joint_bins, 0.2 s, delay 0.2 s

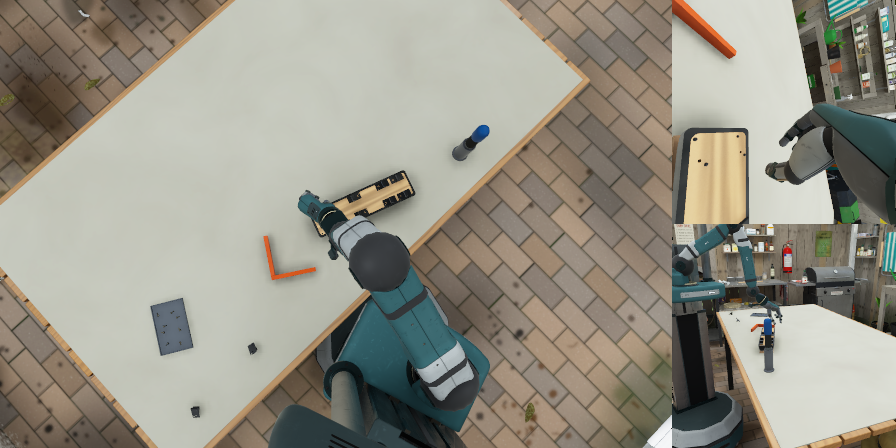R joints -62 48 124 -37 -40, 302 441 92, 45 3 -89, -6 100 1, 19, tips 15 23 125, 15 71 125, 6 43 74. Torso joints 710. Base. Camera 135 303 1386, 10 5 -99, 47 -88 1

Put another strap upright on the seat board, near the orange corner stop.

126 128 128 129 128 50 128 128 128 128 128 128 128 128 128 128 128 128 153
